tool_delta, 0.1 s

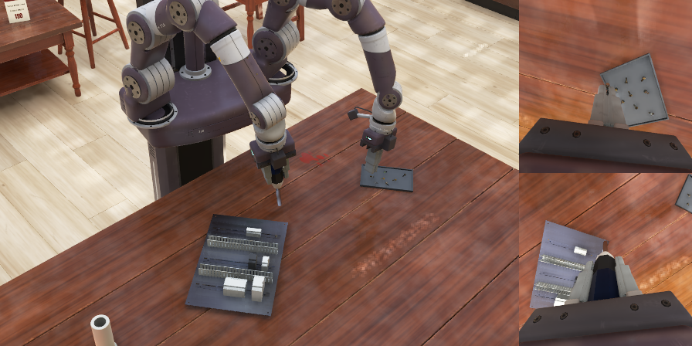R 46 1015 1221, 11 97 22, 93 -18 33, 32. L 317 1153 1422, -12 99 -12, 71 17 68, 2. Base. Camera 1218, 0 64 77, 100 -1 0

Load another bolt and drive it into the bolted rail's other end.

R511501500488507498468 L506475500504503481498
